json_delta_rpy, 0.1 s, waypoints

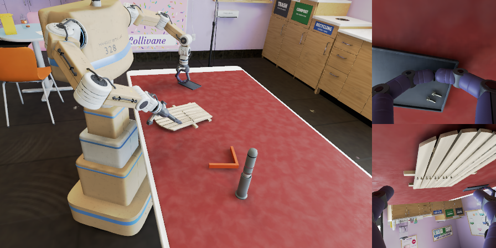R 392 -57 107, 24 72 -65, -87 45 18, 110, tips 0 -64 146, 0 63 147. L 293 544 8, -1 1 -100, -97 25 1, 1, tips 0 10 131, 0 -8 131. Base. Camera 693 -1058 758, -18 81 -56, 97 25 6

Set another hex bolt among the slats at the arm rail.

{"right": {"position": {"x": 0.1, "y": -0.8, "z": -0.1}, "rotation": {"roll": 0.1, "pitch": -0.2, "yaw": 0.0}, "thumb": {"thumb_x": 0.0, "thumb_y": -0.4, "thumb_z": -0.2}, "index": {"index_x": 0.0, "index_y": -0.3, "index_z": -0.1}}, "left": {"position": {"x": 0.5, "y": -0.3, "z": -3.5}, "rotation": {"roll": 0.2, "pitch": 0.5, "yaw": 0.0}, "grip": 0.00, "thumb": {"thumb_x": 0.0, "thumb_y": -4.2, "thumb_z": -2.4}, "index": {"index_x": 0.0, "index_y": 7.7, "index_z": -4.8}}, "base": {"forward": -0.2, "left": 0.5, "turn_left": 0.0}}
